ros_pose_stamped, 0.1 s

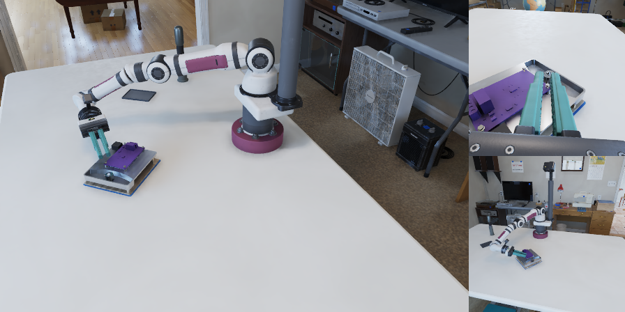R 484 -2 73, -8 97 -24, 100 7 -6, 10. Camera 478 984 721, -30 -75 -59, -93 38 0
pose: {position: {x: 0.4836, y: -0.0019, z: 0.0730}, orientation: {x: -0.551, y: -0.562, z: -0.404, w: 0.467}}
gripper: {position: 0.0100}

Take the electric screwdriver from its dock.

pose: {position: {x: 0.4708, y: -0.0225, z: 0.0925}, orientation: {x: -0.559, y: -0.570, z: -0.393, w: 0.456}}
gripper: {position: 0.0500}
